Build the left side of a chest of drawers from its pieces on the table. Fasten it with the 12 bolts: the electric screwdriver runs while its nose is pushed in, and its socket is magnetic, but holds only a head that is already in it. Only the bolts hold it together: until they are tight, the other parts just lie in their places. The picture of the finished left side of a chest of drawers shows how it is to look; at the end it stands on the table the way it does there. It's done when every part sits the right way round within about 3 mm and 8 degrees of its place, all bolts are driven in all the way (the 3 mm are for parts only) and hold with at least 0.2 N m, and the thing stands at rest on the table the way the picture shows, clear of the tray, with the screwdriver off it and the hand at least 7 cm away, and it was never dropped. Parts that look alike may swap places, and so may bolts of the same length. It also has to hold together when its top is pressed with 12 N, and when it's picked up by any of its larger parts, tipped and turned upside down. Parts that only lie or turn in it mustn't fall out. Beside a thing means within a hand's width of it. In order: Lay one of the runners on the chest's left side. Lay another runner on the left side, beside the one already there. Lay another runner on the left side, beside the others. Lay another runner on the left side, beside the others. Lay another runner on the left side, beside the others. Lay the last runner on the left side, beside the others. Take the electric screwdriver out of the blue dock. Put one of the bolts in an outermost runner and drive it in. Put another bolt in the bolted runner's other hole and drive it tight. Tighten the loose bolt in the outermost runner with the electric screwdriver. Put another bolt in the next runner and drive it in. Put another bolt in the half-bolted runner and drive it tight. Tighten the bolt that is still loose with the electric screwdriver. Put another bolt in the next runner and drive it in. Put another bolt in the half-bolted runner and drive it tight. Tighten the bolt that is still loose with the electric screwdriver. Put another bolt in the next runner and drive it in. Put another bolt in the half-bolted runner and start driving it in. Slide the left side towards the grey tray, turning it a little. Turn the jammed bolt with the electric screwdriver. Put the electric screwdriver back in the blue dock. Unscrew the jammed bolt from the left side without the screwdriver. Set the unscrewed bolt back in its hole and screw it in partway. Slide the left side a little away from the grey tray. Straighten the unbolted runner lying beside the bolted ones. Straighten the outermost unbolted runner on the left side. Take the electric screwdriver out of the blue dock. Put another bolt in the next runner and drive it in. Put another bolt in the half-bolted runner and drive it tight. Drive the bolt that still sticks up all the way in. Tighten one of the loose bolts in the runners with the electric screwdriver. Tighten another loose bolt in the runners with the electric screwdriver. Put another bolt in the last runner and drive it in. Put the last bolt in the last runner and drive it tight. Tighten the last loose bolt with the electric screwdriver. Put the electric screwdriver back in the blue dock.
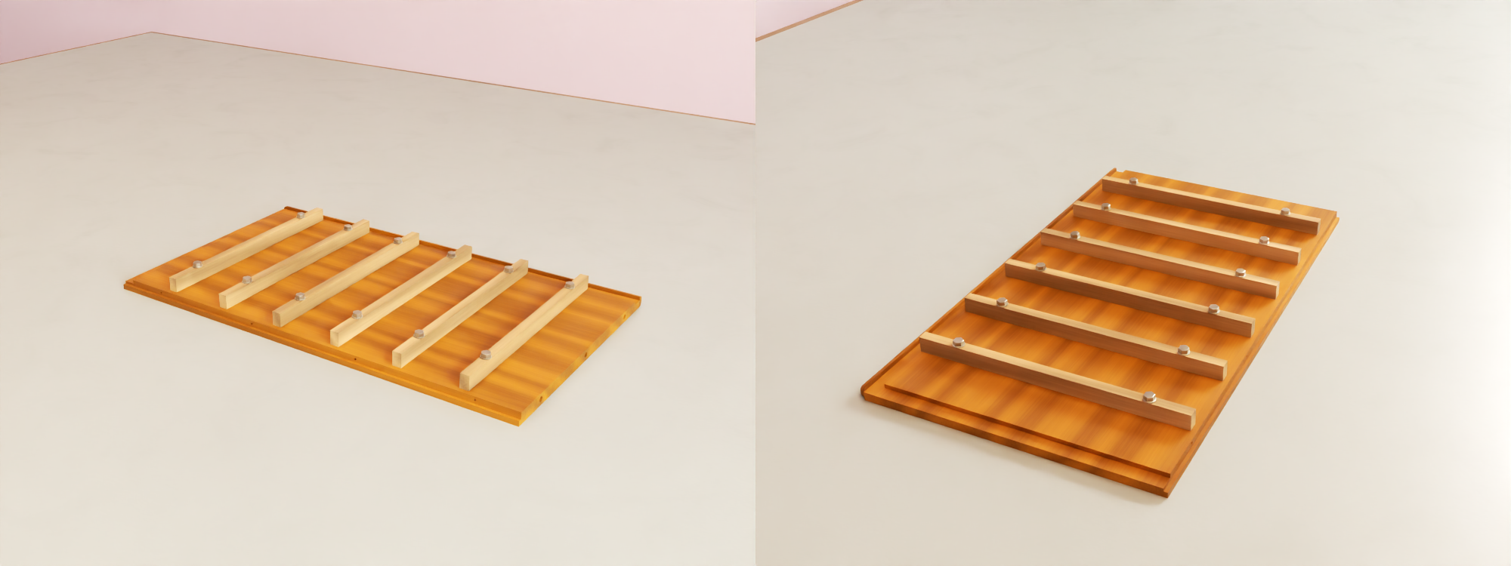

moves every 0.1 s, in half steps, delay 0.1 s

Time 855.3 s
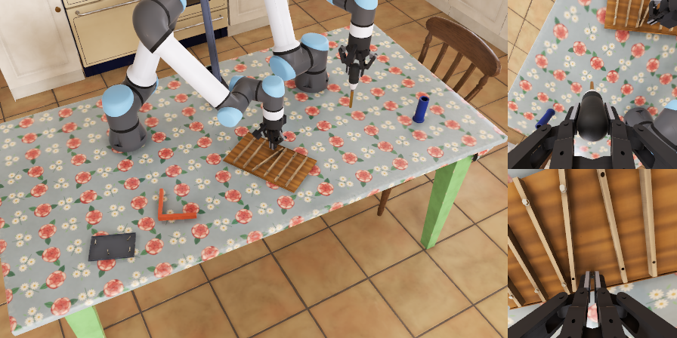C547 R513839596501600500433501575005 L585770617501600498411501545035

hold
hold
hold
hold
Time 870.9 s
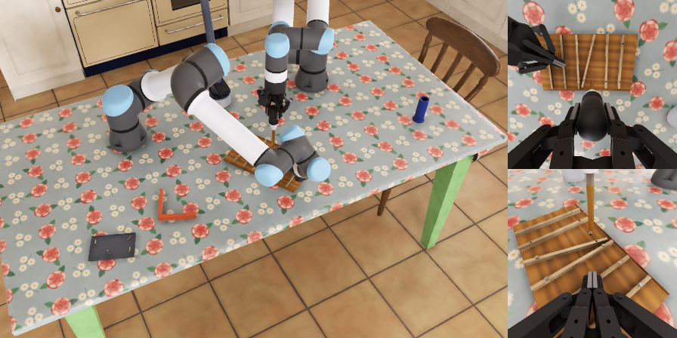C547 R525838571470564570592500539000 L513800596497600496415500553035

hold
hold
hold
hold
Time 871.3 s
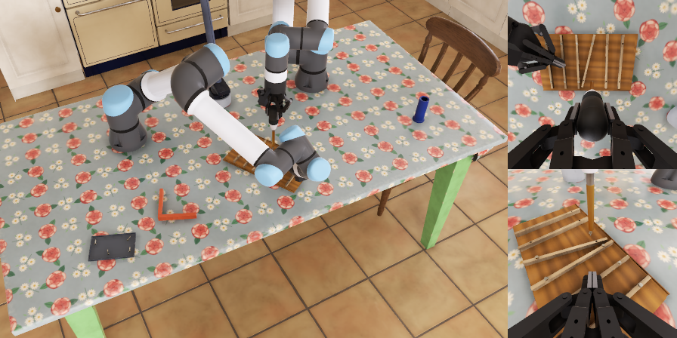C547 R525838571470564570592500539000 L513800596497600496415500553035

hold
hold
hold
hold
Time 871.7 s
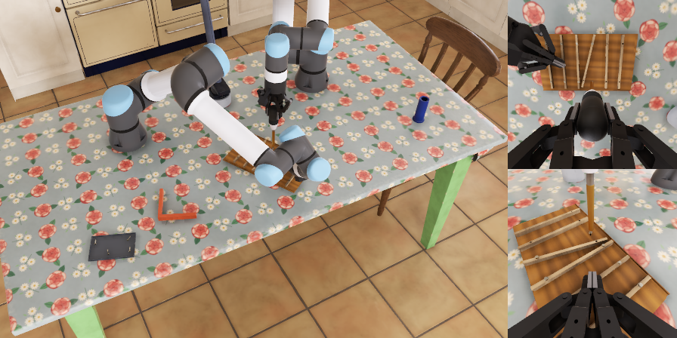C547 R525838571470564570592500539000 L513800596497600496415500553035

hold
hold
hold
hold
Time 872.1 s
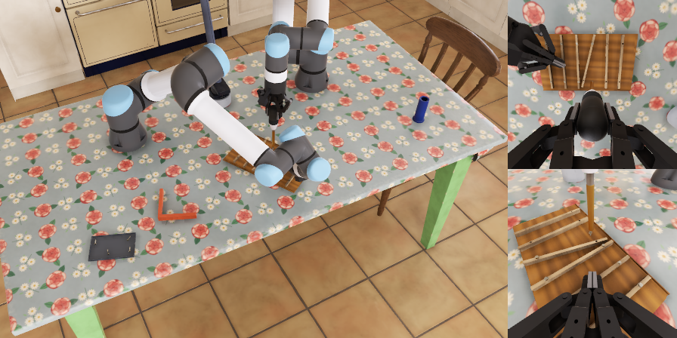C547 R525838571470564570592500539000 L513800596497600496415500553035

hold
hold
hold
hold
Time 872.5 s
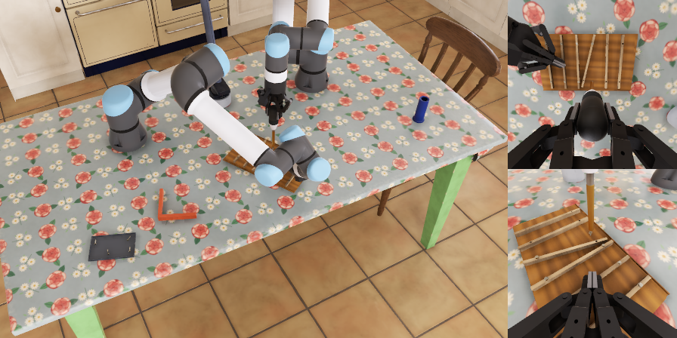C547 R525838571470564570592500539000 L513800596497600496415500553035

hold
hold
hold
hold
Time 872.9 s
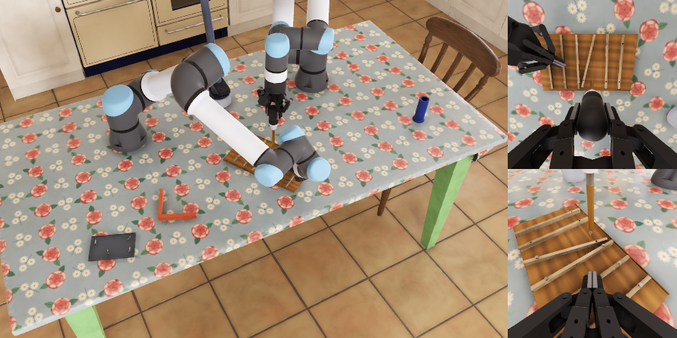C547 R525838571470564570592500539000 L513800596497600496415500553035

hold
hold
hold
hold
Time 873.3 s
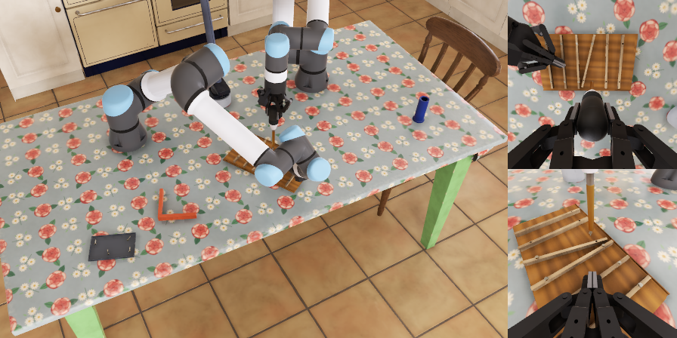C547 R525838571470564570592500539000 L513800596497600496415500553035

hold
hold
hold
hold
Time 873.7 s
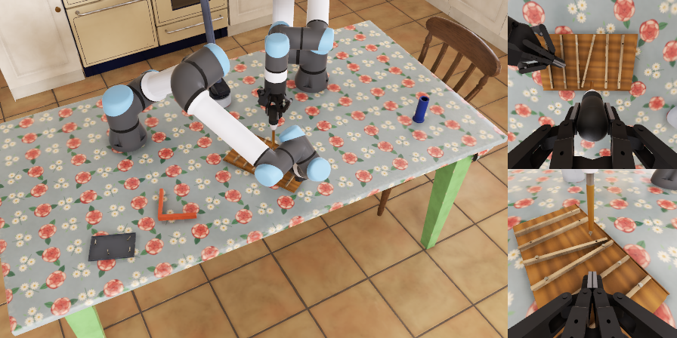C547 R525838571470564570592500539000 L513800596497600496415500553035

hold
hold
hold
hold
